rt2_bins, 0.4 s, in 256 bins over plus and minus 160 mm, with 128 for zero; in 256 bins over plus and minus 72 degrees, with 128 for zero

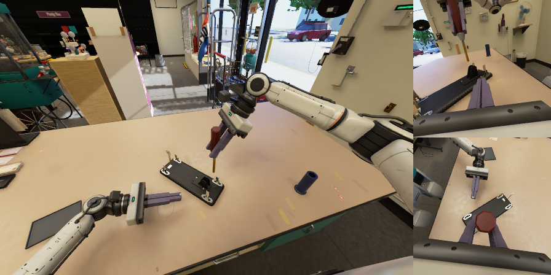R 492 -127 214, -1 50 -87, 100 1 0, 30. L 434 20 57, 1 -97 -22, -100 -1 -3, 2. Base. Head -14 40. Camera 153 -21 571, 75 -19 -64, -25 -97 0

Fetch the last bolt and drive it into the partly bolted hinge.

0 128 128 128 128 128 128 255 128 120 129 125 131 129 255 128 128 128 128 128
